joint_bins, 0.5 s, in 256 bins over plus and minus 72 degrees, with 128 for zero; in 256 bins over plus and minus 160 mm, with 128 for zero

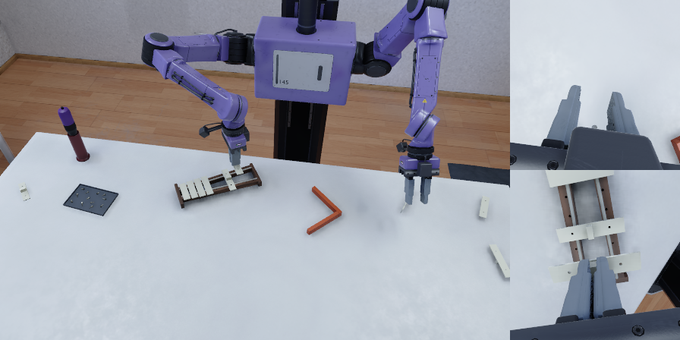R joints 117 50 65 116 75 96 91, 446 -178 109, 0 -1 -100, -86 -50 0, 7. L joints 160 16 -8 113 -30 -19 32, 551 366 139, 49 10 -87, 21 -98 0, 32. Torso joints 630. Base. Camera 1371 49 1040, -69 -12 -72, -16 99 -1

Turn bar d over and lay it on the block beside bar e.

121 128 125 128 124 120 133 12 122 161 121 104 123 119 104 93 128 128 128 128
